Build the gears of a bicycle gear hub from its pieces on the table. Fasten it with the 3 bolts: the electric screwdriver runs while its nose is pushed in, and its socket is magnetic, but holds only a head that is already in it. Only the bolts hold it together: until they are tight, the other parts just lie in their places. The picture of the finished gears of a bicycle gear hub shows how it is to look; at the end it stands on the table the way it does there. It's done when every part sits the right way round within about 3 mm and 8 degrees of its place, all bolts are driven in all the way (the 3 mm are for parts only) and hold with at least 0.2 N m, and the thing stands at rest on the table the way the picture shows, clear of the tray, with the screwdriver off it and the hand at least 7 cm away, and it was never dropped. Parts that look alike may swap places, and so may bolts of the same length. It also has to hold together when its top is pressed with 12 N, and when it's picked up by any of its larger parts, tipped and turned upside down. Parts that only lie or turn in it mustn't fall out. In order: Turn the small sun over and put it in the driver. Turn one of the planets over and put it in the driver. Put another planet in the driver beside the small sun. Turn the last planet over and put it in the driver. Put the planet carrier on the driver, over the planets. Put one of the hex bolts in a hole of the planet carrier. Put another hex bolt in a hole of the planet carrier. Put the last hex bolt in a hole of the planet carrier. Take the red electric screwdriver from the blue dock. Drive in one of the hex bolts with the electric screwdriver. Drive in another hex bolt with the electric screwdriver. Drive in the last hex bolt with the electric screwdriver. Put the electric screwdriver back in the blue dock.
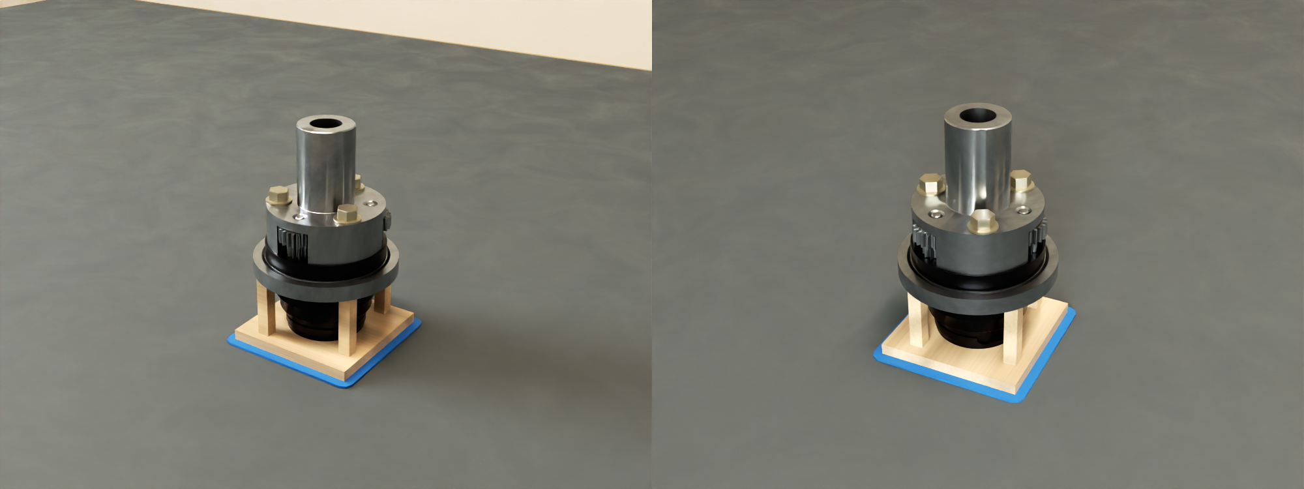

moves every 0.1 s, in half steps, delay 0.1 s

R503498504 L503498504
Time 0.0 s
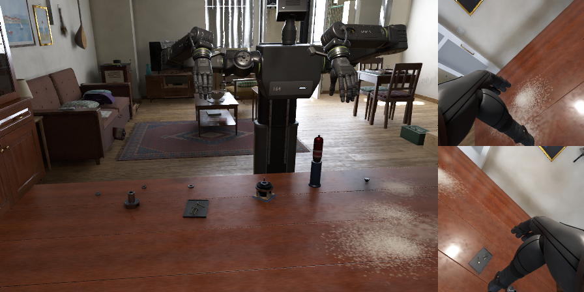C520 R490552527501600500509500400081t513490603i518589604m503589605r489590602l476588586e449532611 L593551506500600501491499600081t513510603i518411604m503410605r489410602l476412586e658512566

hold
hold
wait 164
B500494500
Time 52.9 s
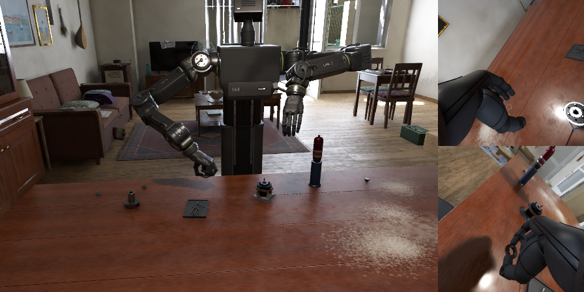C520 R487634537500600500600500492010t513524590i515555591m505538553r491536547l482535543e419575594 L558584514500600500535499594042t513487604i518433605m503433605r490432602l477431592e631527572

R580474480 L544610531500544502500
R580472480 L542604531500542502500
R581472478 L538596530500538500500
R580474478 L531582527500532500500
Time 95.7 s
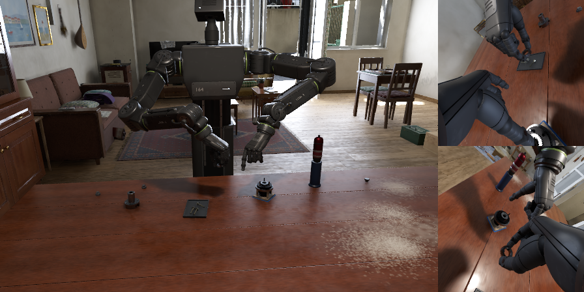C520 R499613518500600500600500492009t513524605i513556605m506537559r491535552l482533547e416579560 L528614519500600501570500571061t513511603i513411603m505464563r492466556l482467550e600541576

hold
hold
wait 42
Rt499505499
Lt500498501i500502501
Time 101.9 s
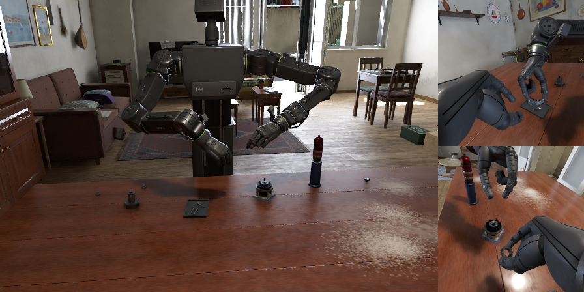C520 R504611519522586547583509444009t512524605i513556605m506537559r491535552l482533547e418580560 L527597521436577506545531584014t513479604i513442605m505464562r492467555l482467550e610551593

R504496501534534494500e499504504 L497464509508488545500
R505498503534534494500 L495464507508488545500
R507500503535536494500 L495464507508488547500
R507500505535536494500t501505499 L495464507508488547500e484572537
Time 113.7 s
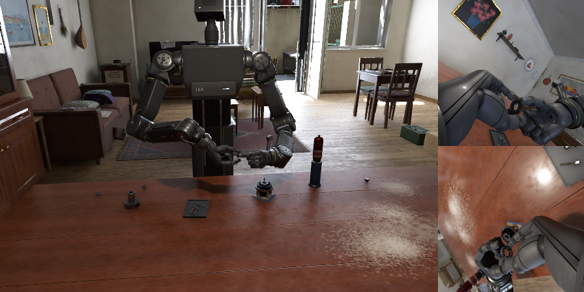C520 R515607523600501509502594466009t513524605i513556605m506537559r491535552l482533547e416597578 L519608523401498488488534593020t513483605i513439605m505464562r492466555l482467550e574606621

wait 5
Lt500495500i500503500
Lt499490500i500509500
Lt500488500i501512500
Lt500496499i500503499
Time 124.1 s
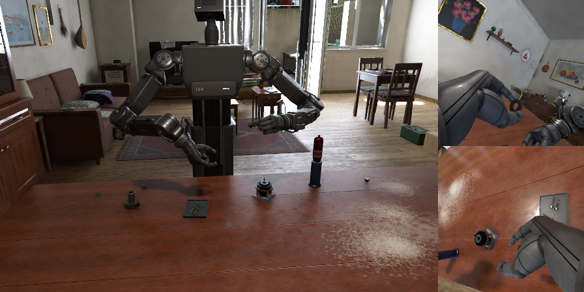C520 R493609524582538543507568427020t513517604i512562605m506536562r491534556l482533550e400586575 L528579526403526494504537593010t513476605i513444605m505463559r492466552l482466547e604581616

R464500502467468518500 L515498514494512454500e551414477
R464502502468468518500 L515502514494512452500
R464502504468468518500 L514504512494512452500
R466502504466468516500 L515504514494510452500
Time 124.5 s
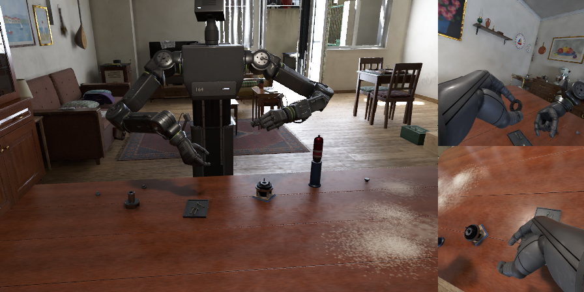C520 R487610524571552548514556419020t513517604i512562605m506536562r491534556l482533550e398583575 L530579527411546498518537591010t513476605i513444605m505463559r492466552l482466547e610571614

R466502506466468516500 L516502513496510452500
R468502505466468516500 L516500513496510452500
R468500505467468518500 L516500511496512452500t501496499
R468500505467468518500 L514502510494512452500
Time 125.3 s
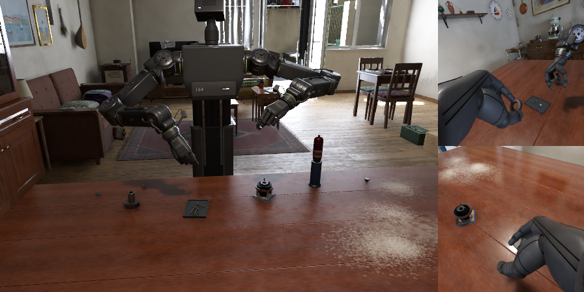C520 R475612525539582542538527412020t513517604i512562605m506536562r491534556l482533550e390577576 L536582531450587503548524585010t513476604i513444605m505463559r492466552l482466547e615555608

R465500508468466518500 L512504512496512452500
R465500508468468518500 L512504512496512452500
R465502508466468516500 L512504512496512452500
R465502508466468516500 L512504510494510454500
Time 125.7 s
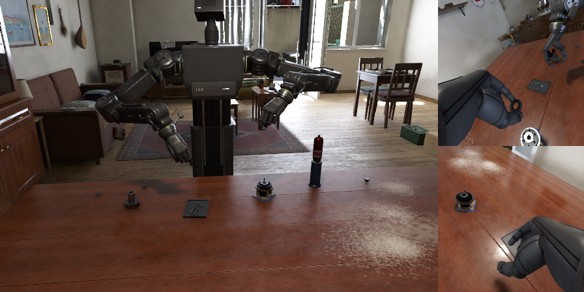C520 R470612526526591533550517415020t513517604i512562605m506536562r491534556l482533550e387574577 L539583533472596503557514581010t513476604i513444605m505463559r492466552l482466547e615554605

R465504508467468518500 L510502510495508458500
R465504510467468518500 L506502511496508464500
R465504510468468518500 L505502507496506474500
R467504512468468516500 L503502506497504482500
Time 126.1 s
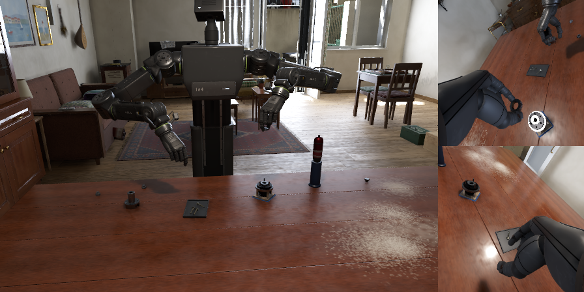C520 R464613527512598518564507423020t513517604i512562605m506536562r491534556l482533550e383571580 L541584534494600501563502578010t513476604i513444605m505463559r492466552l482466547e614553602

R471504509472472515500
R475502506476476512500
R481500505481484509500
R487500504489490506500 L500500502
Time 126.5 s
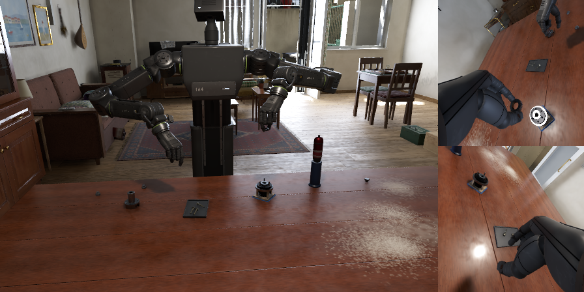C520 R459614527502600504575501434020t513517604i512562605m506536562r491534556l482533550e379569583 L542585534500600501564500577010t513476604i513444605m505463559r492466552l482466547e613553600

R492500503494494503500
hold
hold
hold
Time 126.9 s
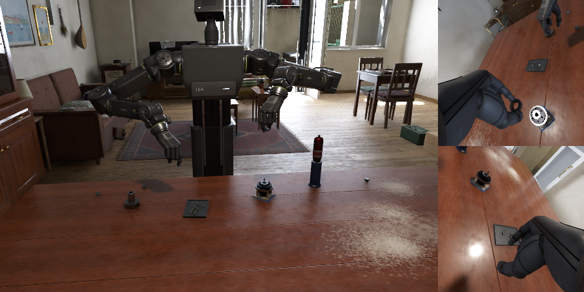C520 R457614527500600500577500436020t513517604i512562605m506536562r491534556l482533550e378567584 L542585534500600501564500577010t513476604i513444605m505463559r492466552l482466547e613553600

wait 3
B500501500
B500509500
B500523501
B500538501
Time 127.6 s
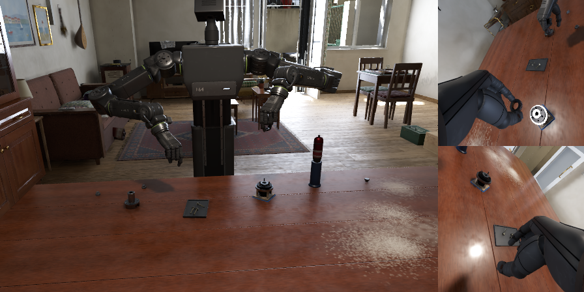C520 R459615527501600501577500436020t513517604i512562605m506536562r491534556l482533550e379567584 L543585534501600501564499577010t513476604i513444605m505463559r492466552l482466547e614553600

B500549501
B500554502
B500554502
B500549501
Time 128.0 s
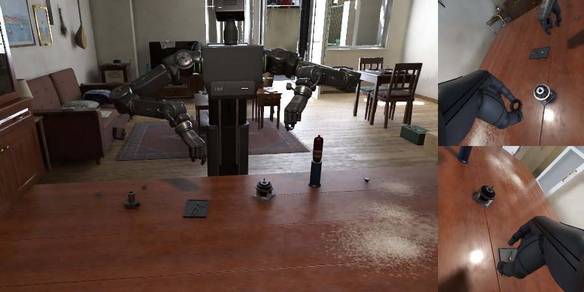C520 R482614529500600500577500437020t513517604i512562605m506536562r491534556l482533550e399568585 L567585537500600501563500578010t513476604i513444605m505463559r492466552l482466547e634553603

B500540501
B500526501
B500511500
R492500501
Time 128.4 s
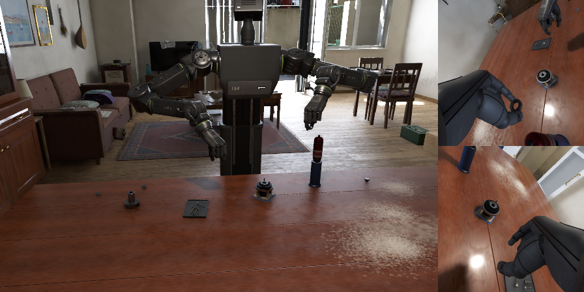C520 R498614531500600500578500437020t513517604i512562605m506536562r491534556l482533550e416567587 L582585538499600501563500578010t513476604i513444605m505463559r492466552l482466547e651553604

hold
hold
hold
hold
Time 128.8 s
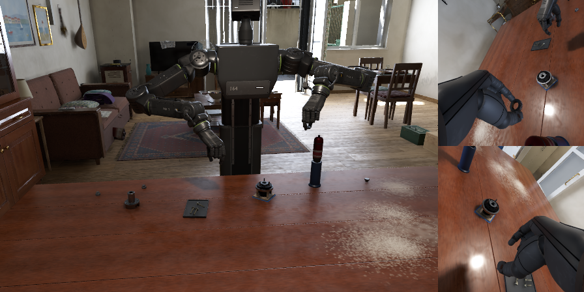C520 R496614531501600501577500437020t513517604i512562605m506536562r491534556l482533550e417567587 L580585538500600501563499578010t513476604i513444605m505463559r492466552l482466547e652553604

hold
hold
hold
hold
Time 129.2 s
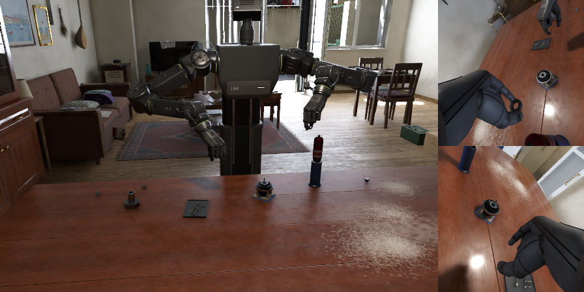C520 R497614531500600501578500437020t513517604i512562605m506536562r491534556l482533550e417567587 L581585538500600501563500578010t513476604i513444605m505463559r492466552l482466547e652553605

hold
hold
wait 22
R502502500 L496502501
R505504495 L492506499
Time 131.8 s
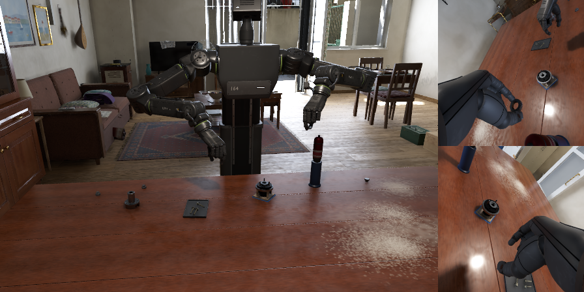C520 R497614531500600501577500437020t513517604i512562605m506536562r491534556l482533550e417567587 L581585538500600501563500578010t513476604i513444605m505463559r492466552l482466547e652553605

R512512486500498500500 L483514497
R518518473 L472522493500498500500
R526526461500496500500 L459534487
R534532452498496500500 L446544481500496500500
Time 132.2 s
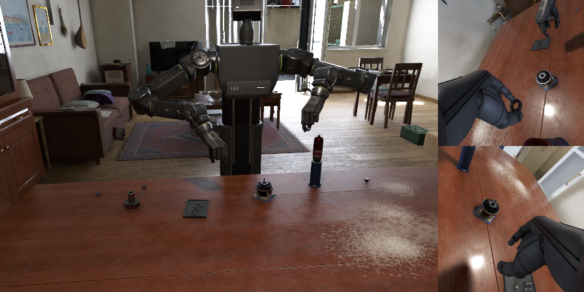C520 R498616528500600501578500437020t513517604i512562605m506536562r491534556l482533550e419569585 L579587538500600501563499578010t513476604i513444605m505463559r492466552l482466547e651555603

R541540442498494500500 L433556477
R546546435498494500500 L420564473498496500500
R549546433498494500500 L416570472498496500500t500498500
R548546435498494500500 L414574470498496500500
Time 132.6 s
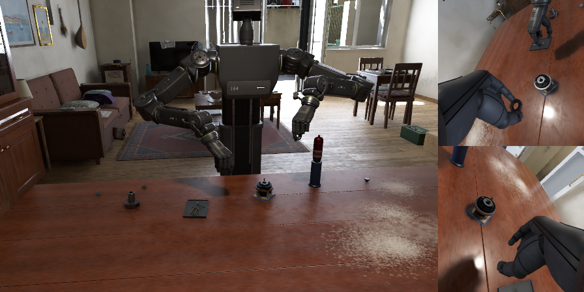C520 R505623518500600501580500440020t513517604i512562605m506536562r491534556l482533550e430576577 L567597533500600501561499579010t513476604i513444605m505463559r492466552l482466547e641564593

R545540442498494500500 L417576467498494500500
R539532453 L419578467t500497499
R530524464498496498500 L422576469498496500500
R522516474 L426572472498496498500
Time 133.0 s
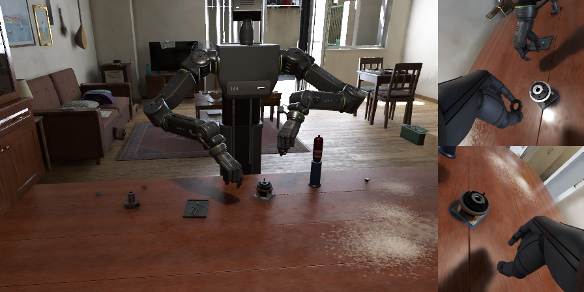C520 R511629509500600501582500442020t513517604i512562605m506536562r491534556l482533550e438579572 L556608528500600501559499580010t513477605i513444605m505463559r492466552l482466547e633571587

R513510484 L431566477498496498500
L438560482498496500500
L451552486
L466546490
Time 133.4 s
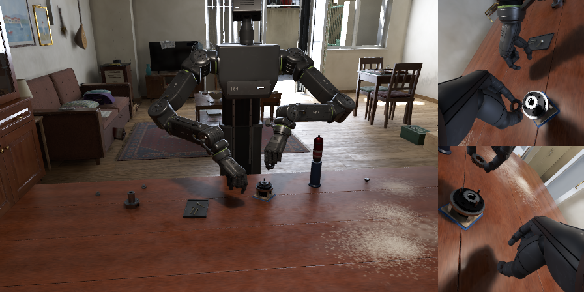C520 R514632506501600500582500443020t513517604i512562605m506536562r491534556l482533550e442580570 L544619523500600501558499582010t513476604i513444605m505463559r492466552l482466547e622579582

L478536492498498500500
L489526496
L496516499
hold
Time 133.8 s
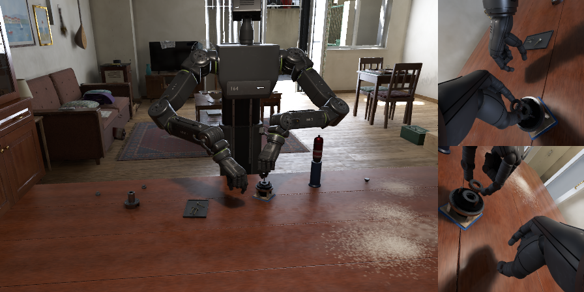C520 R514632505501600500582499443020t513517604i512562605m506536562r491534556l482533550e442580570 L540626522500600501557499582010t513476604i513444605m505463559r492466552l482466547e616582582

L500502502
hold
hold
hold
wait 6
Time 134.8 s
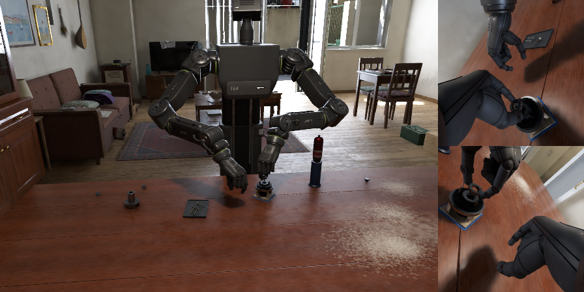C520 R514632505501600500582499443020t513517604i512562605m506536562r491534556l482533550e442580570 L539627521500600500557500582010t513476604i513444605m505463559r492466552l482466547e616583582

hold
hold
hold
Lt501497500
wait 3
Lt500497499
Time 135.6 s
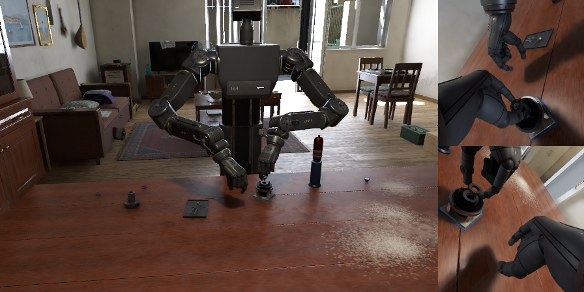C520 R514632505501600500582499443020t513517604i512562605m506536562r491534556l482533550e442580570 L539627521500600500557500582010t513476605i513444605m505463559r492466552l482466547e616582582

hold
hold
hold
hold
hold
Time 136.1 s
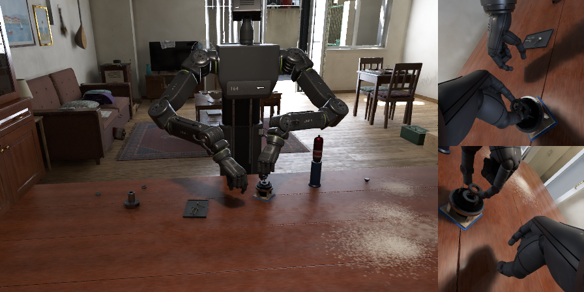C520 R514632505501600500582499443020t513517604i512562605m506536562r491534556l482533550e442580570 L539627521500600500557500582010t513476604i513444605m505463559r492466552l482466547e616582582

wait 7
Lt499497500
hold
Li500504499
hold
Lt501497499
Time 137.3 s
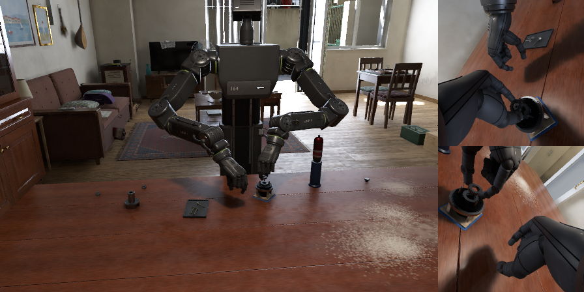C520 R514632505501600500582499443020t513517604i512562605m506536562r491534556l482533550e442580570 L539627521500600500557500582010t512476605i513444605m505463559r492466552l482466547e616582582

Li500503500
hold
hold
hold
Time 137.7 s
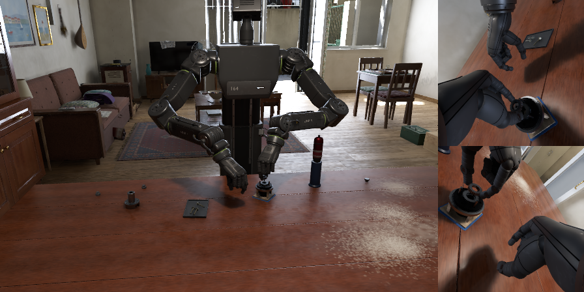C520 R514632505501600500582499443020t513517604i512562605m506536562r491534556l482533550e442580570 L539627521500600500557500582010t513476604i512444605m505463559r492466552l482466547e616582582

Li501504499
hold
hold
Li500503499
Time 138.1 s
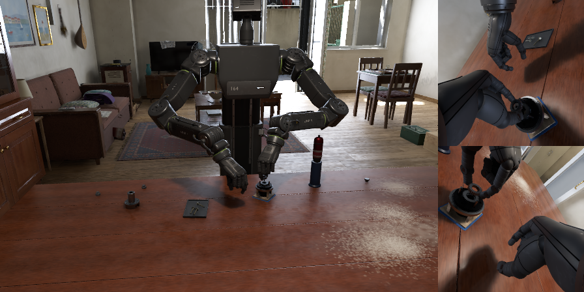C520 R514632505501600500582499443020t513517604i512562605m506536562r491534556l482533550e442580570 L539627521500600500557500582010t513476604i513445605m505464559r492466552l482466547e616582582

hold
hold
hold
hold
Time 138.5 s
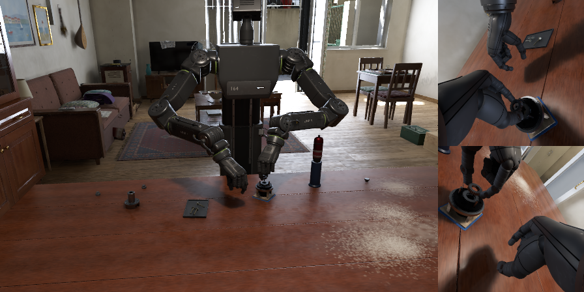C520 R514632505501600500582499443020t513517604i512562605m506536562r491534556l482533550e442580570 L539627521500600500557500582010t513477604i513445605m505464559r492466552l482466547e616582582

hold
Lt500497499
L502500502e503494495
L502502502500502502500
L504504501499504504500
L506506501499506506500
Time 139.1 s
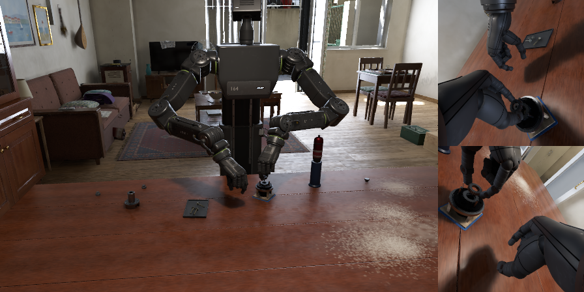C520 R514632505501600500582499443020t513517604i512562605m506536562r491534556l482533550e442580570 L540627521500600500557500582010t513477604i513445605m505464559r492466552l482466547e617582581

L507506503497508507500
L507508503497508507500
L505510503497506507500
L502512502
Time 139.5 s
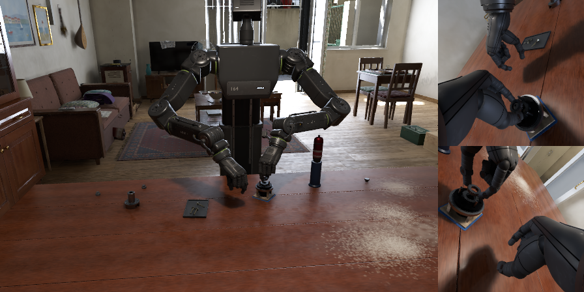C520 R514632505501600500582499443020t513517604i512562605m506536562r491534556l482533550e442580570 L540628521496600499560503580010t513477604i513445605m505464559r492466552l482466547e618582583

L500512502
L500510502
L501508504
L501506504
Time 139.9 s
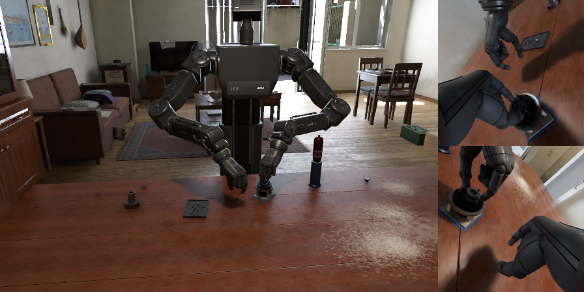C520 R514632505501600500582499443020t513517604i512562605m506536562r491534556l482533550e442580570 L540630521495600499561504579010t513477604i513445605m505464559r492466552l482466547e619583584

hold
hold
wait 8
L498500500
hold
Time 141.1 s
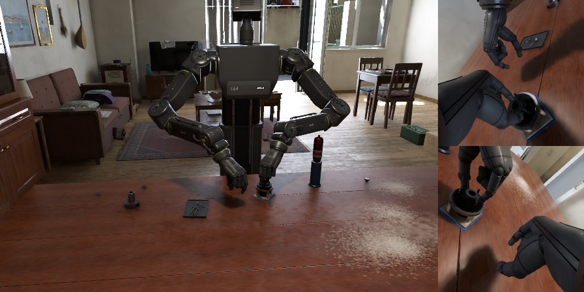C520 R514632505501600500582499443020t513517604i512562605m506536562r491534556l482533550e442580570 L541631522495600499561504579010t513477604i513445605m505464559r492466552l482466547e619583584

hold
hold
L500498502
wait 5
L502500502500502500500
hold
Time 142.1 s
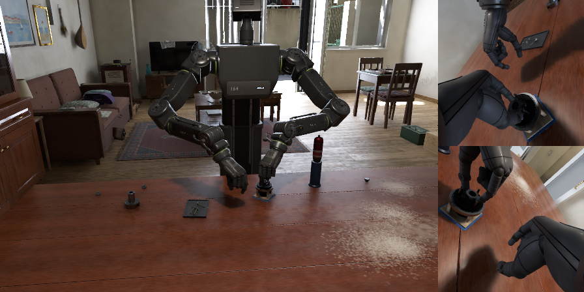C520 R514632505501600500582499443020t513517604i512562605m506536562r491534556l482533550e442580570 L540631521495600499561504579010t513477604i513445605m505464559r492466552l482466547e618583584

hold
L500498502t499497500
hold
hold
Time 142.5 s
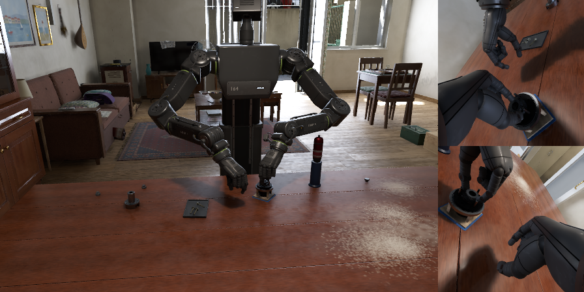C520 R514632505501600500582499443020t513517604i512562605m506536562r491534556l482533550e442580570 L540631521495600499562504579010t512477604i513445605m505464559r492466552l482466547e619583584

hold
Lt501497499
hold
hold
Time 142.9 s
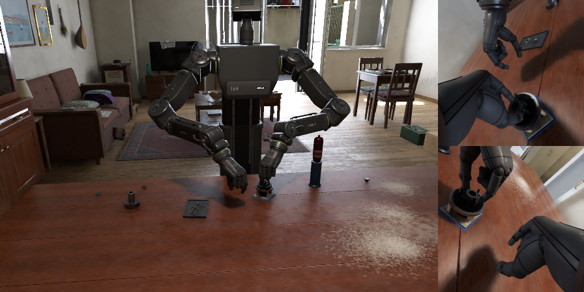C520 R514632505501600500582499443020t513517604i512562605m506536562r491534556l482533550e442580570 L540631521495600499562504579010t512477605i513445605m505464559r492466552l482466547e619583584

Lt500498500i500501500
Lt499500500i500499500
Lt500501500
Lt500502500i500498500
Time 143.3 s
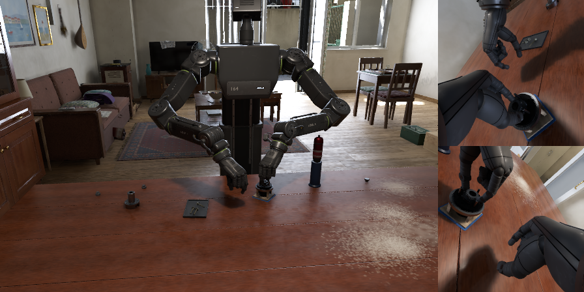C520 R514632505501600500582499443020t513517604i512562605m506536562r491534556l482533550e442580570 L540631521495600499562504579011t512477605i513444605m505464559r492466552l482466547e619583584

Lt500503500i500498500
Lt500504500i500497500
Lt500504500m500500501r500500501l500500501
Li500498500m500500502r500500502
Lt501501500m500500503l500501502
